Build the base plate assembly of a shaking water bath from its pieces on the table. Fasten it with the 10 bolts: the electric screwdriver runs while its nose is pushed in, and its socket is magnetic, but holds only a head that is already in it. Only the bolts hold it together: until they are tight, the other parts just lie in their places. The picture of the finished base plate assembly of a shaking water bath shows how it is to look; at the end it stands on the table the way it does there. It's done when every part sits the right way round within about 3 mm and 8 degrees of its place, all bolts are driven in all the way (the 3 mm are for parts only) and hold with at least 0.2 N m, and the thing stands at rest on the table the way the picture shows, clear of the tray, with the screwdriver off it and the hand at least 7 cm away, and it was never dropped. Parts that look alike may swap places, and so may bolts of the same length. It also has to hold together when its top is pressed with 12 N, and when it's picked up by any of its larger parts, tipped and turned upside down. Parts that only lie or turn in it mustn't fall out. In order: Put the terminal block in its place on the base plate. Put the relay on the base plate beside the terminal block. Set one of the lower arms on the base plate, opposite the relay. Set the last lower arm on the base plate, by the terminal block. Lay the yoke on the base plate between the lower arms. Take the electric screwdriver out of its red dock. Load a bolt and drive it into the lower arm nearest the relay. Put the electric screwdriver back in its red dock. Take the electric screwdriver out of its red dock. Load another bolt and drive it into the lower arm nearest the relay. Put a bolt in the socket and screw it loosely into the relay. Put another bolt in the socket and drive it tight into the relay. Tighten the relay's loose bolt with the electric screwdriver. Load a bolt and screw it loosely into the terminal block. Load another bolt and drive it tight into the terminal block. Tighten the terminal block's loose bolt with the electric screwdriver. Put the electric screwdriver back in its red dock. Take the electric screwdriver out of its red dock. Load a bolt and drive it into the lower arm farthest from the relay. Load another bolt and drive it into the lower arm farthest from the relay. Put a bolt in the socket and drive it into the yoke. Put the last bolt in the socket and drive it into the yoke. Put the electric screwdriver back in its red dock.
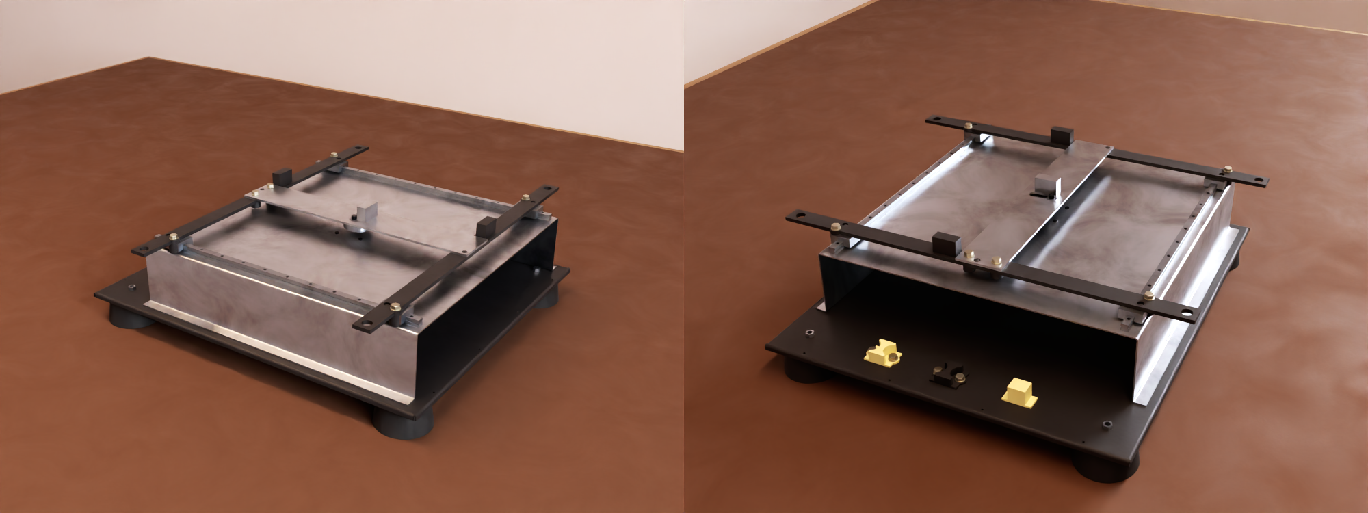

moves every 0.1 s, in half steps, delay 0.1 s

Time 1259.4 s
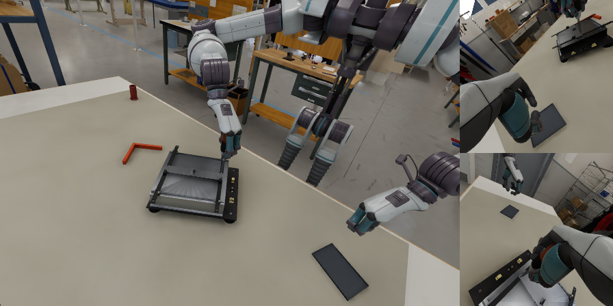C537 R513610397502600501538500407022t522535653i534576654m509578654e478548531 L614623340500600500594500535002t524458633i527425635m508446593e749557374

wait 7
Rt501525493
hold
hold
Rt501525492
hold
